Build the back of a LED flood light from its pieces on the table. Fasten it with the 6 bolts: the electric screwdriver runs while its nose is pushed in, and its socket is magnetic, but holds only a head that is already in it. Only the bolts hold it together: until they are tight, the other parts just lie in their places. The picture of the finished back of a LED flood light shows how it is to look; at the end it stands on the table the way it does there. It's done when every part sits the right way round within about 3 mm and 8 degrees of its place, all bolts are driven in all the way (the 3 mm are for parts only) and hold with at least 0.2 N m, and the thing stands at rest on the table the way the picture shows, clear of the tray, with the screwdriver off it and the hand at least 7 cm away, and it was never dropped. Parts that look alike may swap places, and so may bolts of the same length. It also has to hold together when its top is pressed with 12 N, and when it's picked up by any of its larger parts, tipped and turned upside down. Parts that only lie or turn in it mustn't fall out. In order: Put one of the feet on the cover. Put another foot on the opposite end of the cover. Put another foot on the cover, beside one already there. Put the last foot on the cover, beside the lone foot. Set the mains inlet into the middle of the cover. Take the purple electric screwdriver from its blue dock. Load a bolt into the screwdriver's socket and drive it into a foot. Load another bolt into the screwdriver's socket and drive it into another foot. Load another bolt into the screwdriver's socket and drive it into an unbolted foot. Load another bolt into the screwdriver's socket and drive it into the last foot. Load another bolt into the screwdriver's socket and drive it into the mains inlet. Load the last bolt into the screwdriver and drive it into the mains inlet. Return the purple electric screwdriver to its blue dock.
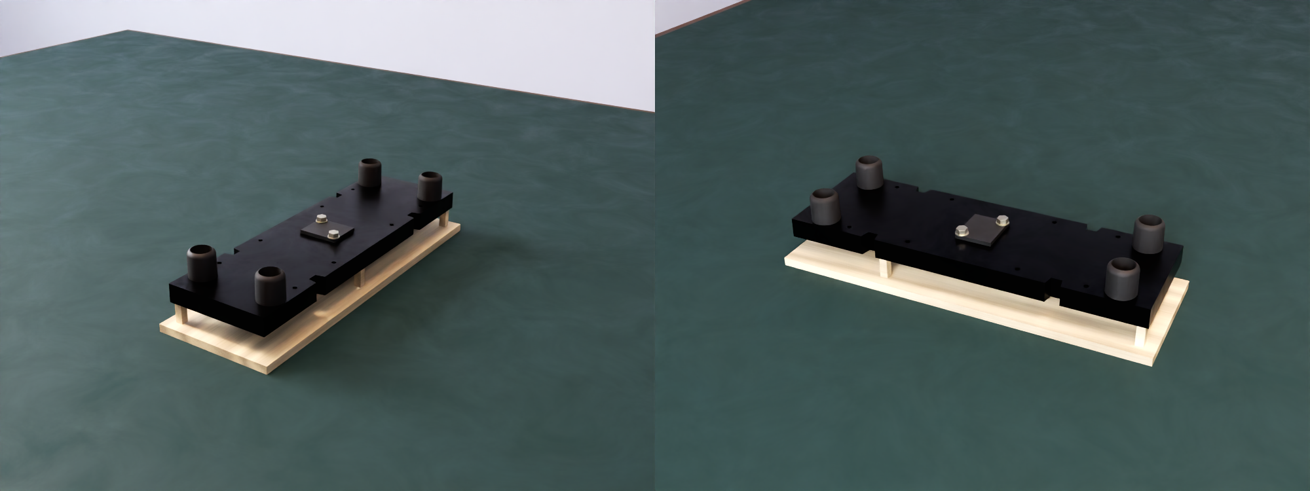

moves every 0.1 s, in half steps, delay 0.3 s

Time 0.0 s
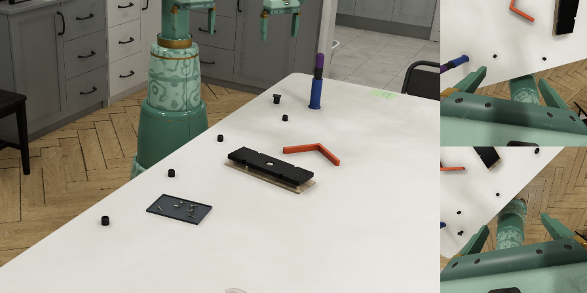C525 R482623716501600499415500447110e424577757 L550630746500600500415500447110e519577812

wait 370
B501498501
B505492505
B511483509
B517474514
L496500492 B522466519
B526460522
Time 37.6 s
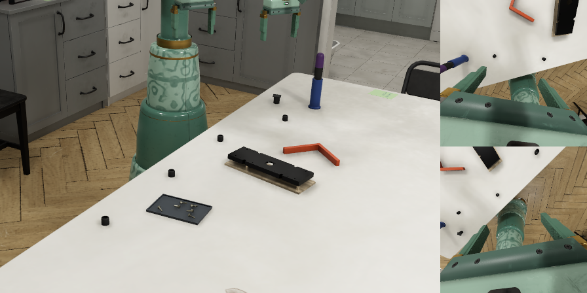C525 R482623715501600499416500446110e423577756 L550630746500600500416500446110e518577811

B529455525
B531453527
B532452527
B532453526
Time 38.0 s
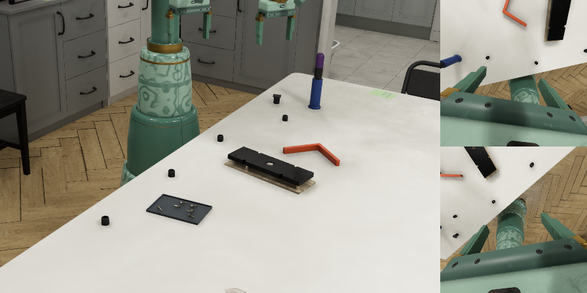C525 R478623699501600499419500441110e419577739 L545630734500600500419500442110e511577799

B530455525
B526459523
B522466519
B517474514
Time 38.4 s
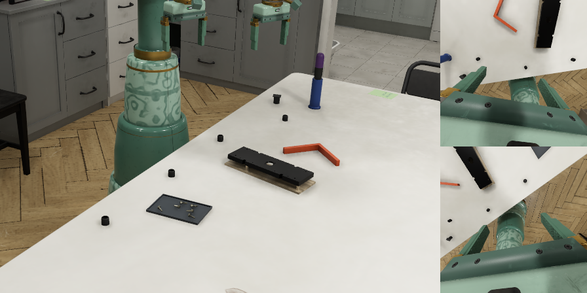C525 R477623679501600500424500435110e414577715 L540630719500600500423500436110e501577782

B511483509
B505492504
hold
hold
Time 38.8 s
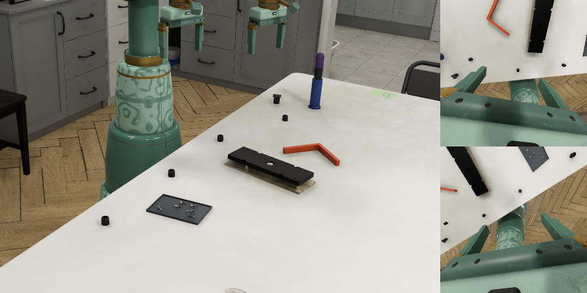C525 R476623665501600500427501432110e412577696 L537630708500600500427500432110e495577768

hold
hold
R499500497
hold
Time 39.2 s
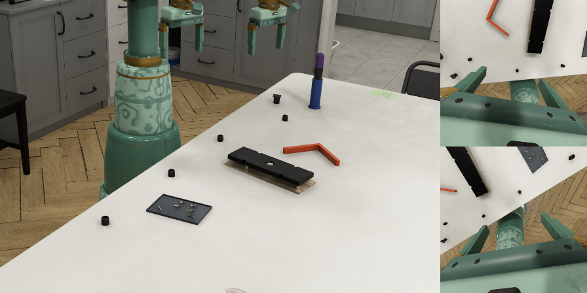C525 R476623665501600499427500431110e412577694 L538630708500600500427500432110e494577766

hold
hold
hold
hold
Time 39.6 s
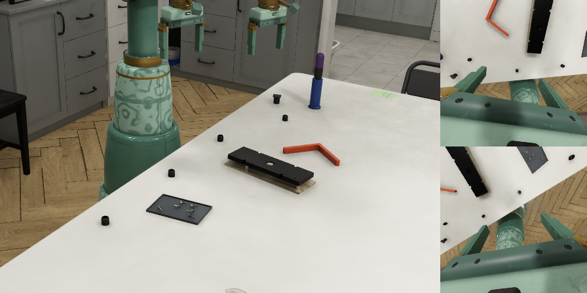C525 R476623665501600500427500431110e411577694 L538630708500600500427500432110e494577766

hold
hold
hold
hold
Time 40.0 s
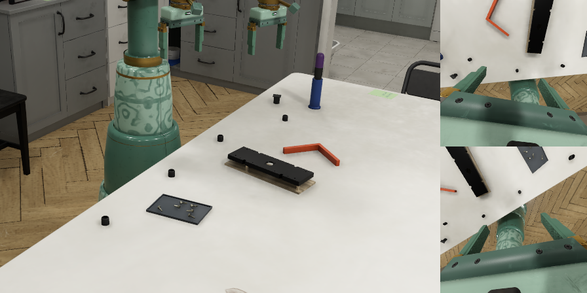C525 R476623665501600500427500431110e411577694 L538630708500600500427500432110e494577766

hold
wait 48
Le507500504
Le533502522
Le560500540
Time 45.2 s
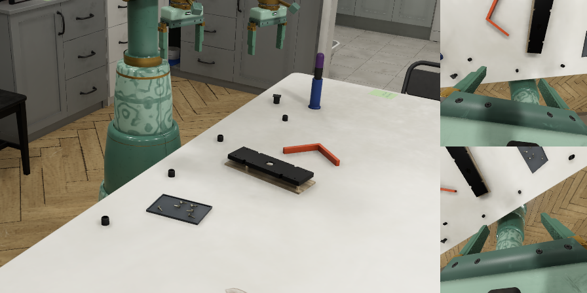C525 R476623665501600500427500431110e411577694 L538630708500600500427500432110e494577766

L502500501e577494545
Le584486544
Le588480539
Le590472533
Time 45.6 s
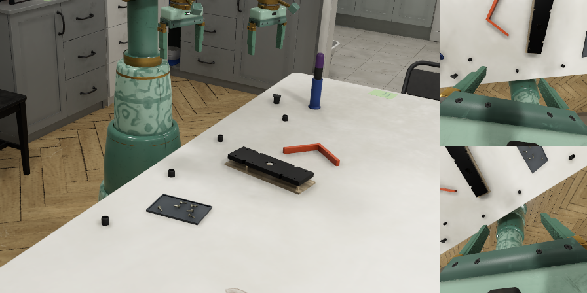C525 R476623665501600500427500431110e411577694 L537630708500600500427501432110e500577770

L497498501e591464525
Le589458518
Le585454510
Le580450502
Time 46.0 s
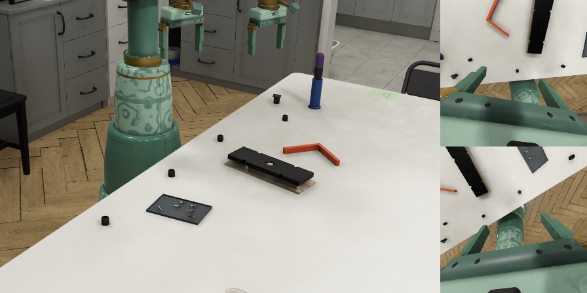C525 R476623665501600500427500431110e411577694 L538630708501600500427501432110e518573778

Le574446494
Le568444487
Le563442483
Le556442479
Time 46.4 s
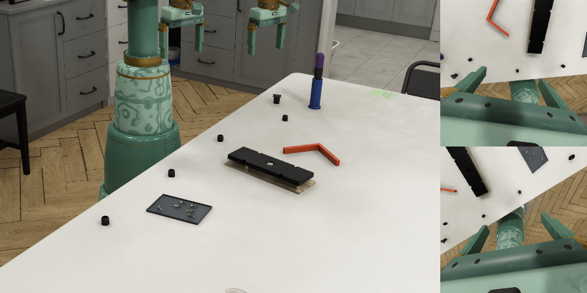C525 R476623665501600500427500431110e411577694 L538630708501600500427501432110e535564780

Le550440473
Le544440469
L500500500e538440464
Le532440462
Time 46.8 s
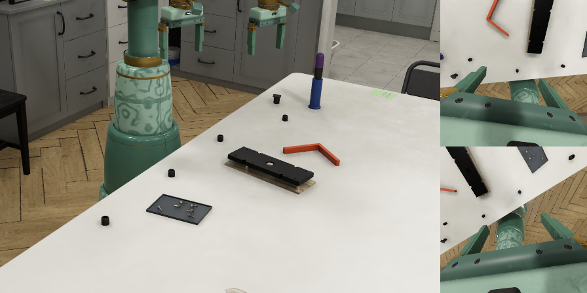C525 R476623665501600500427500431110e411577694 L537630708500600500427500432110e548552777

Le527440457
Le522440453
Le517440449
Le510454459
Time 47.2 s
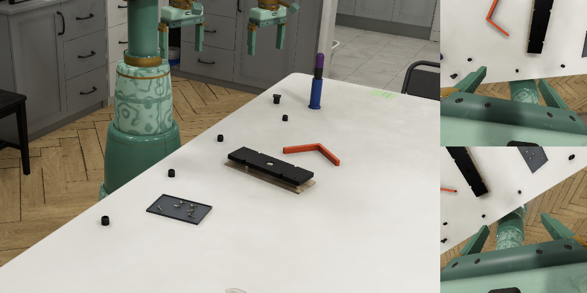C525 R476623665501600500427500431110e411577694 L537630708500600500427500432110e556540770

hold
L499498502
hold
hold
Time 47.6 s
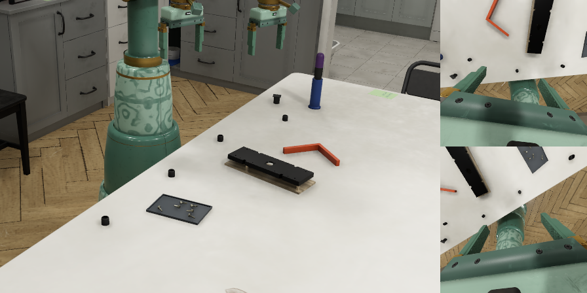C525 R476623665501600500427500431110e412578694 L538630708500600500427500431110e559529760

hold
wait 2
Re487498470
Re475492432
R501498498e470486407
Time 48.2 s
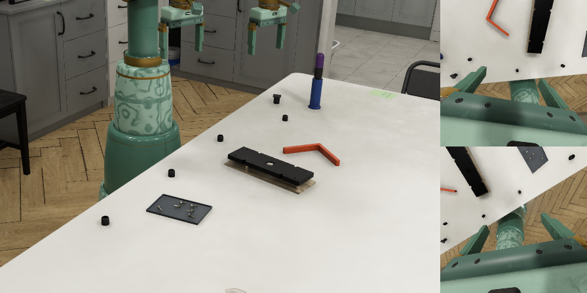C525 R476623665501600500427500431110e412577694 L538630708500600500427500432110e559528760

Re474478402
Re481470401
Re487462401
R499500502e494456405
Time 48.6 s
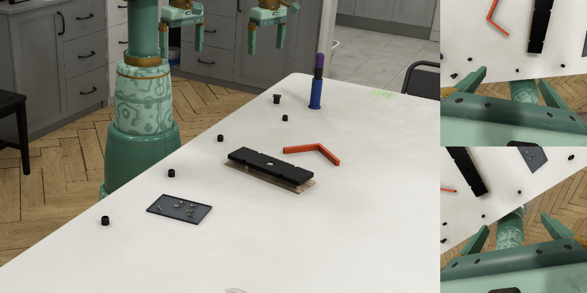C525 R476623665501600499427500431110e408576683 L538630708500600500427500432110e559528760

Re501450410
Re508444416
R498498499e514440422
Re520438429
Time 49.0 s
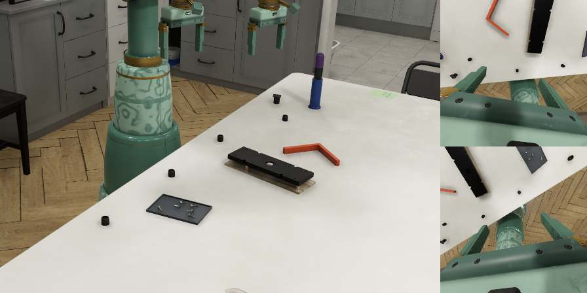C525 R476623665500600499427499431110e405569663 L538630708500600500427500432110e559528760

Re526436437
Re530434443
Re536432449
Re534440461
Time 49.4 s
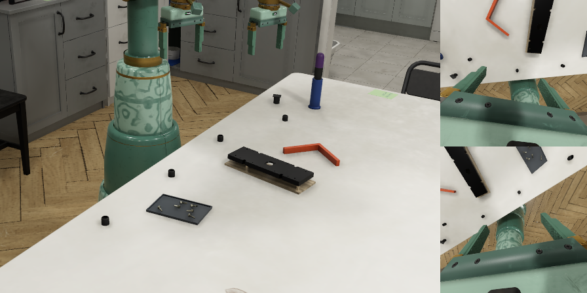C525 R476623665500600499427499431110e408557647 L538630708500600500427500432110e559528760

R498498499
hold
hold
hold
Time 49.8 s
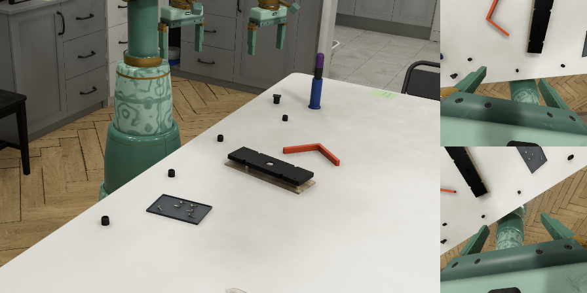C525 R476623665500600499427500432110e415544637 L538630708500600500427500432110e559528760

hold
hold
R500502500 L500502500
R500510500 L499510502e500518506
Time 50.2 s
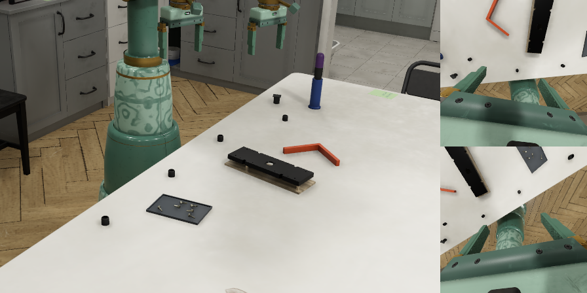C525 R476623665500600499427500432110e415543636 L538630708500600500427500432110e559528760

R499522502 L497522501e498536512
R499532502e497538501 L499532502e499548515
R500540500e497548503 L502540501e498554512
R500550500e496558501 L500550500e498566512
R500558500e497564501 L500558500e498574512
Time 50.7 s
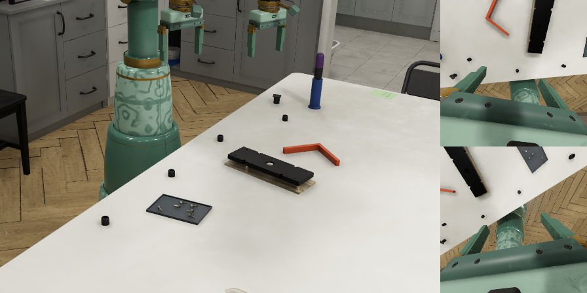C525 R476626665500600500427500432110e415545636 L537632708500600500427500432110e559532761

R499566502e498572499 L498566499e499580510
R500570500e497580497 L497570501e503584510
R499574502e498586493 L498572499e505590510
R499574502e498592487 L500576500e511594510
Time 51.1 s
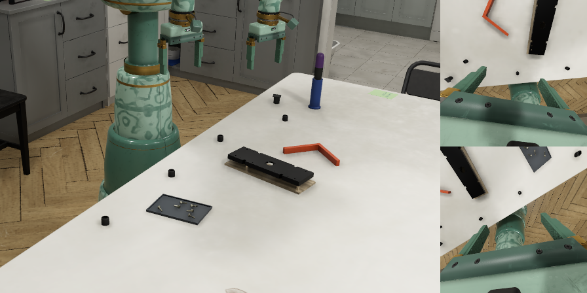C525 R476636665500600500427500431110e415557638 L538643708500600500427500432110e558545763

R500574500e500596481 L500576500e516596508
R500572500e500600475 L499572502e525598508
R498570499e501602466 L499568502e531598508
R500564500e503602461 L500564500e535596508
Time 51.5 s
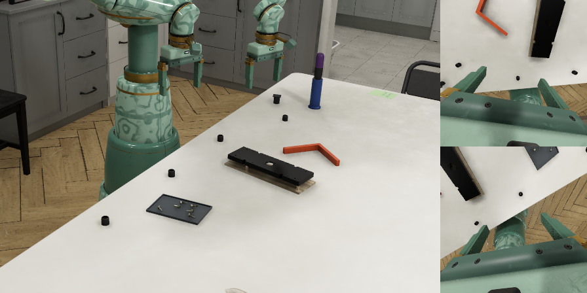C525 R476652665500600500427500432110e414571641 L537658708500600500427500432110e555562765

R500556500e502600456 L500558500e542592508
R499548502e503596453 L500550500e546586507
R499538502e502588450 L501538498e548578508
R500528500e503578453 L498528499e546570507
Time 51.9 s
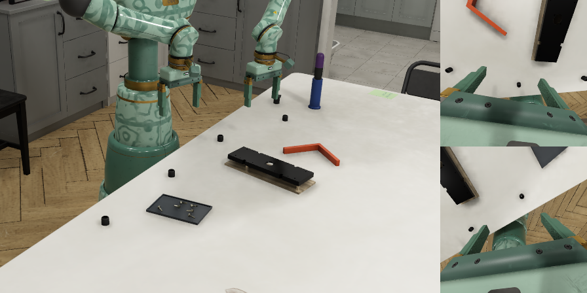C525 R476666664500600500427500432110e413584643 L537673708500600500427500432110e552577767

R500518500e503564454 L498518499e544556509
Re503548459 Le540542507
Re505534466 Le533528503
Re505522474 Le525516500
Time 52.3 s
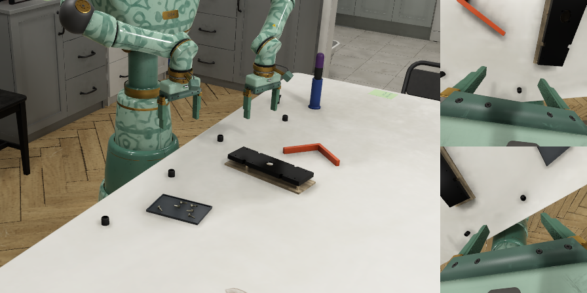C525 R476675665501600500427500431110e413595643 L537681708500600500427500432110e552588769

hold
hold
hold
L497502501
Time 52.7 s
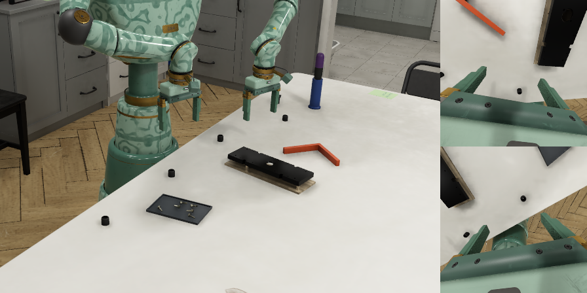C525 R476676665501600500427500432110e413600638 L537682708500600500427500432110e557593770

R500500500
L500500500
Re499508496 Le506508502
hold
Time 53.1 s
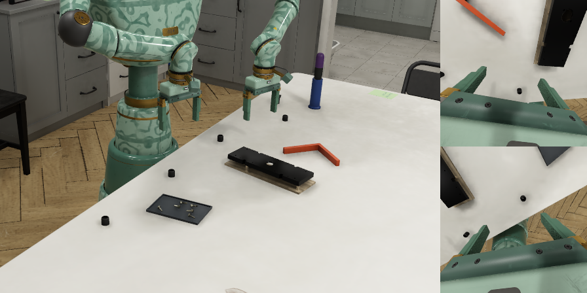C525 R476676665500600499427500432110e413600637 L537682708500600500427500432110e557593770

Re501514490 Le509512503
Re502514488
R499500502e502520488 L499500502e511518504
Re502516488 Le511514504
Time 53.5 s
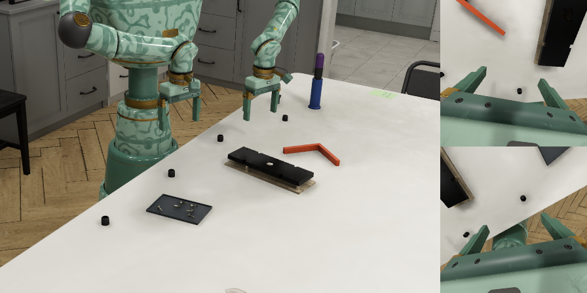C525 R476676665500600500427500432110e413602637 L537682708500600500427500432110e558594770

Re503518486 L500498500e511516504
Re503520484 Le514520503
Re503522484 Le514522503
Re506522483 Le514522503
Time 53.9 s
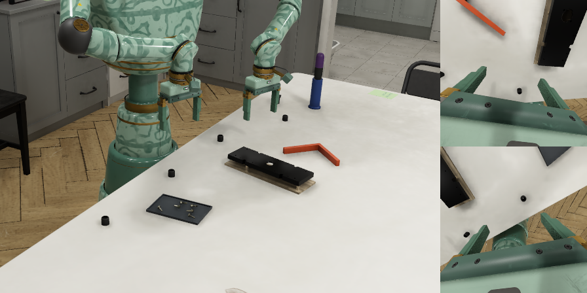C525 R476675665501600500427500432110e413605634 L537682708500600500427500432110e560597771

R500498500e506522483 Le516522503
Re506524481 Le516522501
Re509524480 Le516524501
Re511522480 Le516524501
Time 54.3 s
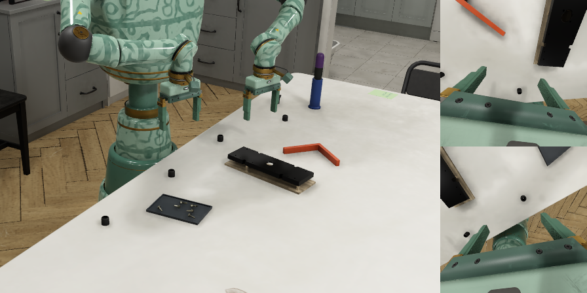C525 R476675665501600499427500431110e414609631 L537682708500600500427500432110e563601772

Re511522480 Le517524499
Re513522479 Le515526499
Re513522479 Le518526498
Re515520480 Le516524497
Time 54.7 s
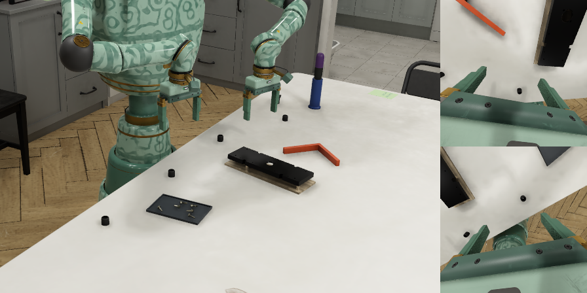C525 R476675665501600500427500431110e416614627 L538682708500600500427500432110e566606772

Re515518480 Le516524495
Re515516480 Le516524497
Re515514480 Le514522496
Re515514482 Le515520494
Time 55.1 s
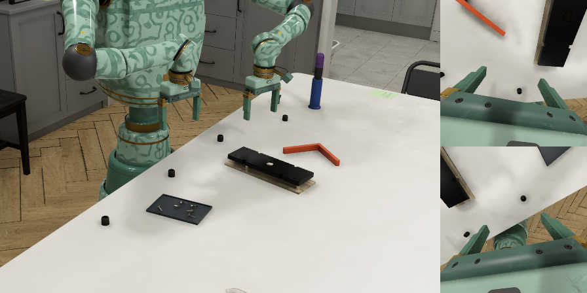C525 R476675665501600499427500431110e418619623 L538682708500600500427500432110e570611772

Re516512484 Le513520494
Re514512484 Le512518496
R499502502e513510486
L499502502
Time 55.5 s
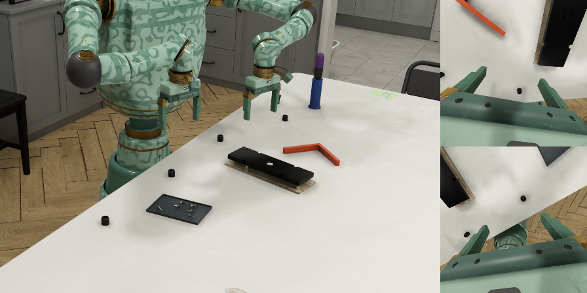C525 R476675665501600499427500431110e421622619 L537682708500600500427500432110e573616771

Re512506489 Le508514494
hold
Re510510489 Le508514494
hold
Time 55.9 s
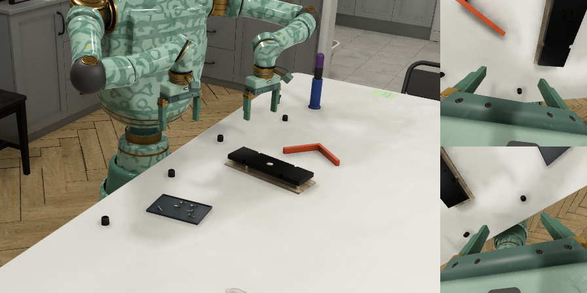C525 R476675665500600500427500431110e424624616 L538682708500600500427500432110e575619771

L497504501
R500500500e504502495
hold
hold
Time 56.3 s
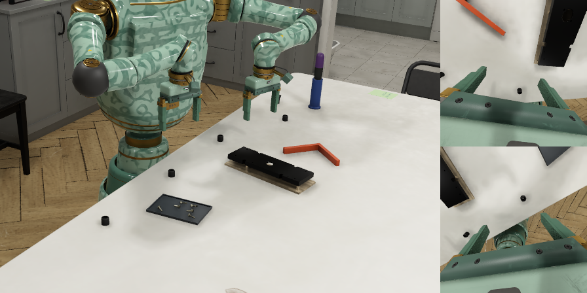C525 R476676665500600500427500431110e426625615 L537682708500600500427500432110e577622770

hold
hold
hold
R500500500
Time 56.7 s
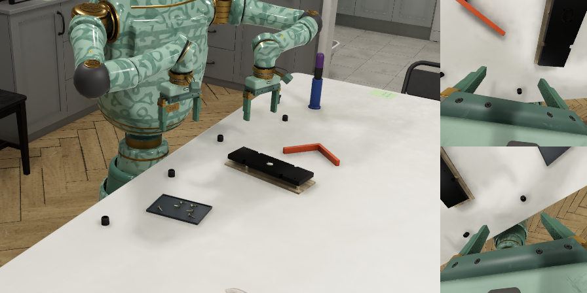C525 R476676664500600500427500431110e426625614 L538682708500600500427500432110e577622769

L500500500
hold
hold
hold
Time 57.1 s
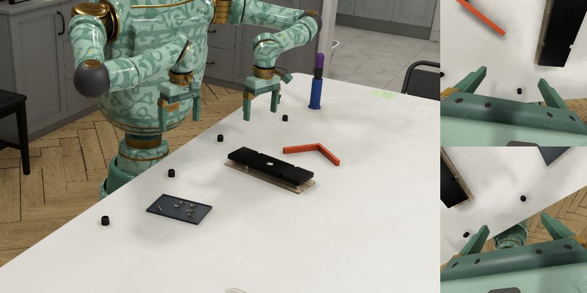C525 R476676665500600500427500431110e426625614 L537682708500600500427500432110e577622769

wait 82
R503500503500496500490 L504500506500502500490
R511504512500488500500 L514502513500504500500
R525508525500478500474 L530506525500508500474
R541514541500464500500 L546512539500512500500
R551518553500452500473e575532534 L556514553500516500474
